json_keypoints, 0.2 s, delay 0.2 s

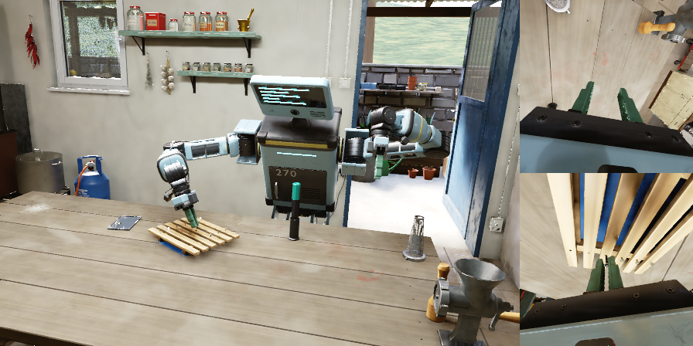R 532 -327 90, 13 42 -90, -99 8 -11, 8. L 458 330 328, 42 0 -91, 91 0 42, 44. Base. Camera 1877 245 691, -94 -22 -26, -24 97 3
{"right": {"points": [516.7, -377.2, 197.9, 546.1, -327.6, 91.7, 518.2, -325.4, 88.8]}, "left": {"points": [407.1, 330.3, 437.2, 486.5, 330.4, 341.7, 428.6, 330.5, 314.9]}, "base": [0.0, 0.0, 0.000]}

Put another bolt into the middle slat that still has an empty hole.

{"right": {"points": [526.6, -360.0, 180.8, 553.7, -299.9, 80.0, 533.8, -298.1, 77.8]}, "left": {"points": [407.0, 330.3, 437.1, 486.4, 330.4, 341.6, 428.5, 330.5, 314.8]}, "base": [0.0, -0.1, 0.000]}
